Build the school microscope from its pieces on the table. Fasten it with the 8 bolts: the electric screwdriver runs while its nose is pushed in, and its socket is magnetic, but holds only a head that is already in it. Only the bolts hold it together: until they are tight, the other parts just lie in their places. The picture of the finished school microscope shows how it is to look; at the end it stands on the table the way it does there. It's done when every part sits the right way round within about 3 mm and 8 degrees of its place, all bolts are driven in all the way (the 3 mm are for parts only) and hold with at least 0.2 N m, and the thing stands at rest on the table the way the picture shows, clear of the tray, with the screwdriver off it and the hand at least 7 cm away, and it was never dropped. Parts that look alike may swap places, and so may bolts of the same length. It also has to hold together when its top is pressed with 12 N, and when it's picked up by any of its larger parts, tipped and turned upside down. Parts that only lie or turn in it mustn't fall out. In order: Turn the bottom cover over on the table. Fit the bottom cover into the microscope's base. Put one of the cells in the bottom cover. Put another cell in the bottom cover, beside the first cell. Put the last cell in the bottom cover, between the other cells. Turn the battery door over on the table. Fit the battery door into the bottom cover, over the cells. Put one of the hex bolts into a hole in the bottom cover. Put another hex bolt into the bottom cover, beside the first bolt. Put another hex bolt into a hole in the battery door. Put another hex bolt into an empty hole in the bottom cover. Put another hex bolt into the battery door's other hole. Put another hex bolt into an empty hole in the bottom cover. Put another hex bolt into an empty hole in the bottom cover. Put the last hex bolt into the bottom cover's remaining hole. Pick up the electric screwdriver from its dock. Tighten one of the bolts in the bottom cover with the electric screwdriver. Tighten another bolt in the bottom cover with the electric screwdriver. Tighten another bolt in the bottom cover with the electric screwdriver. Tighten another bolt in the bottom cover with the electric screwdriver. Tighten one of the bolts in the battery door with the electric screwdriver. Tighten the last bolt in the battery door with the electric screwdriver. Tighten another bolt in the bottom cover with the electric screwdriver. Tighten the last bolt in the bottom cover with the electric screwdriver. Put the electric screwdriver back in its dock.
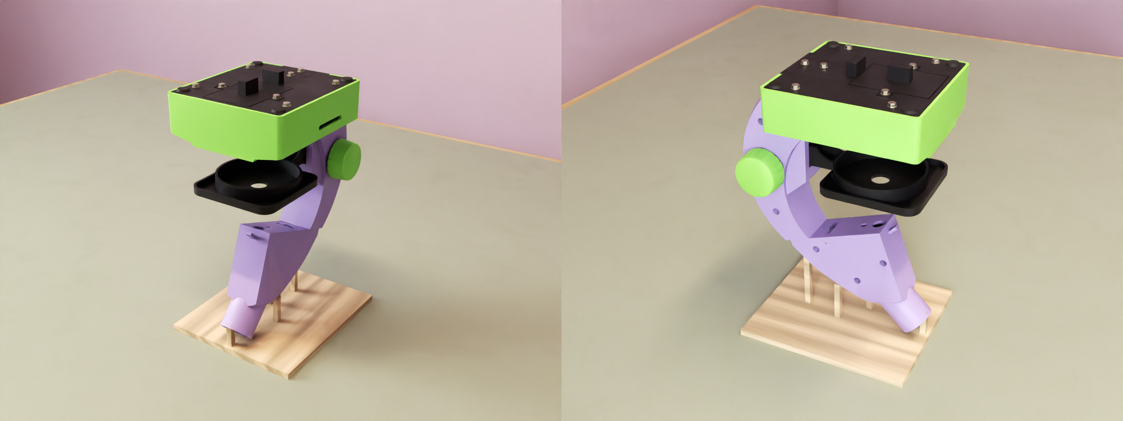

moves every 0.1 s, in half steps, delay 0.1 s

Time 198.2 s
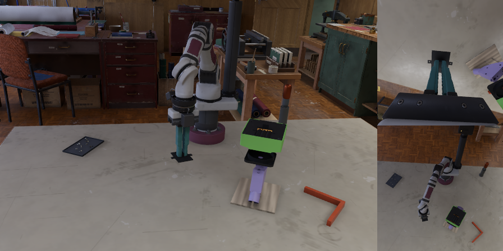C524 R499625483500600499593500537007

R584432492501532497500
R584432493501532497500
R585434495501530497500
R589440498502530499500
R592450501500532500500
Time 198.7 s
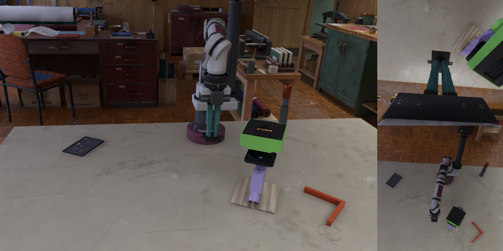C524 R521607481501600499599499511007

R595462506500536500500
R596474510501536497500
R595490513501536497500
R587502514501532497500
R572512514499526498500
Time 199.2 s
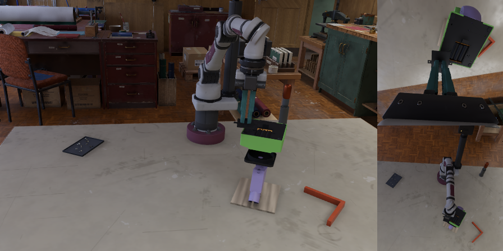C524 R545598484500600499598500480007

R553514512499520498500
R531514506499512498500
R514510502
R504506500
hold
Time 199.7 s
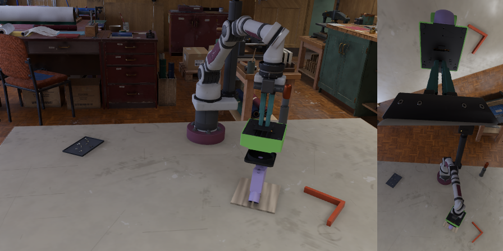C524 R557601486501600499594499465007

hold
hold
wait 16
R498502501499500503500
R498504501493500510500
R498506501489502514500
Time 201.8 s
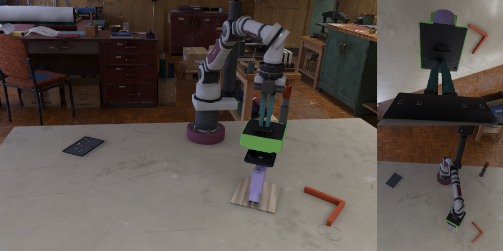C524 R557602486500600498594499465007

R498510501486502517500
R498510501489500514500
R500510500
R500510500499500503500
hold
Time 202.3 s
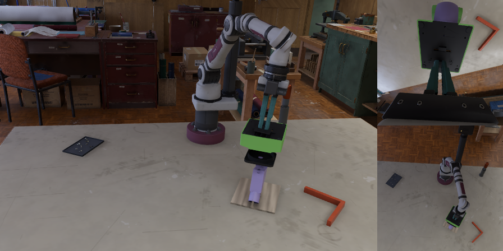C524 R557604486490599490593506465007

R503504501
R504502500
R504502500498500496500
R504500498497500493500
R502500499496500491500
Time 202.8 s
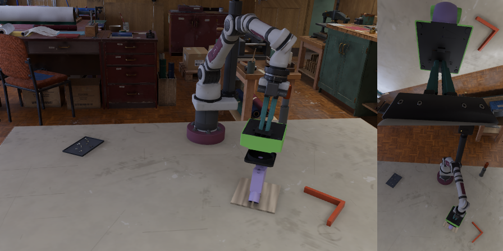C524 R557605486491599489593505465007

R501500502497500493500
R500502504499500494500
R500502504
R499502503505500496500
R501502502509500496500
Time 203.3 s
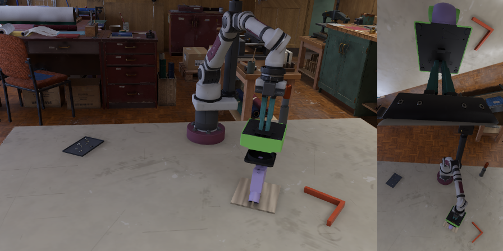C524 R558606486496599488594499465007

R500504500513500494500
R500506500514500496500
R500504500511500495500
R499504498509500496500
hold
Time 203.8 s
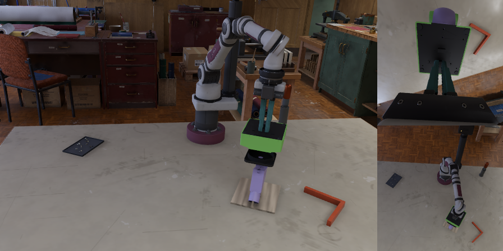C524 R558606487500600498594499465007

R499502498
hold
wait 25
R500502500501500502514
hold
hold
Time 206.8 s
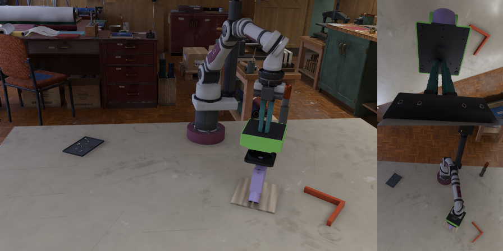C524 R558607486501600500594499465007

hold
hold
hold
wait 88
R500494500
R500488500
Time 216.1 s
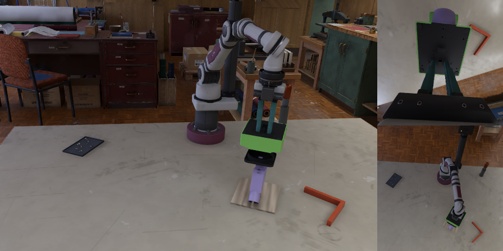C524 R558607486500600500593500465021

R497478499
R493470499
R481466495500502500500
R464472492500504500500
R440486487500508500500
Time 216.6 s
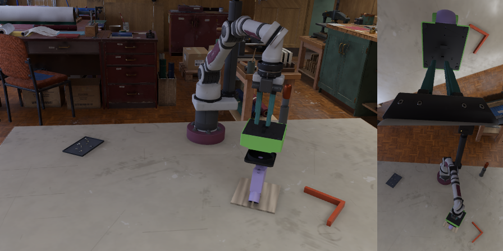C524 R555600486500600500593500464021

R418500483500512500505
R406512485500514500500
R400522485500514500506
R397528489500514500500
R395530494501514502504
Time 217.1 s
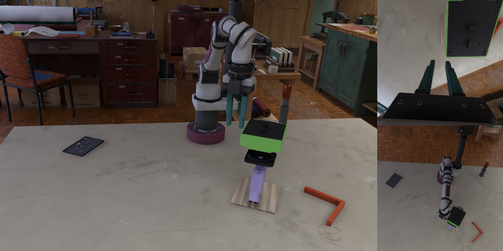C524 R533602482501600500589499454027

R395530500501516502500
R394532503499516503504
R392532508499514503500
R392532513501514502504
R394532516501514502500
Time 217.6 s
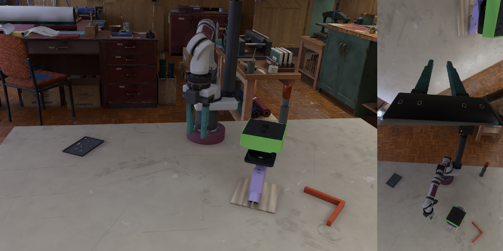C524 R506610483501600500582499443039

R393532521498516501504
R396530526498516501500
R398530532501514502504
R402532536501514502500
R404532540501514502504
